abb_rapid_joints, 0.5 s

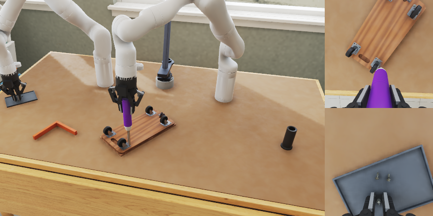R joints -46 43 12 104 -14 35 -92, 332 -703 28, 0 0 -100, -36 93 0, 12. L joints 23 46 -30 61 21 75 131, 544 -32 211, 3 -5 -100, 0 100 -5, 35. Camera 1430 303 868, -80 -18 -57, -22 98 0
T_ROB_R: MoveAbsJ [-46.1,42.6,12.0,103.5,-14.2,35.3,-92.3], vmax, fine, tool0;
T_ROB_R: g_MoveTo 11.9;
T_ROB_L: MoveAbsJ [22.7,46.1,-30.3,60.6,21.2,75.5,130.7], vmax, fine, tool0;
T_ROB_L: g_MoveTo 35.3;

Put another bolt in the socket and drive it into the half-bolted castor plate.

T_ROB_R: MoveAbsJ [-45.5,41.8,12.5,103.0,-14.0,36.9,-92.8], vmax, fine, tool0;
T_ROB_R: g_MoveTo 9.3;
T_ROB_L: MoveAbsJ [22.7,46.0,-30.3,60.6,21.2,75.6,130.8], vmax, fine, tool0;
T_ROB_L: g_MoveTo 26.8;
